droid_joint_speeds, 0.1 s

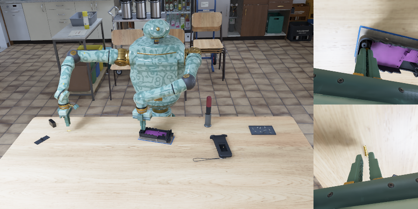R joints -32 104 8 88 -94 64 71, 401 -571 60, 1 0 -100, 100 3 1, 13. L joints 93 -3 -103 79 -122 91 -137, 451 -77 61, 0 0 -100, 24 97 0, 2. Torso joints 271. Base. Camera 1987 142 1078, -87 -7 -48, -6 100 -4

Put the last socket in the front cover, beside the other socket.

[-0.27, 0.04, 0.13, -0.06, 0.10, -0.15, 0.07, 0.88, 0.00, 0.00, 0.00, 0.00, 0.00, 0.00, 0.00, 1.00, 0.000, 0.000, 0.000, 0.00]
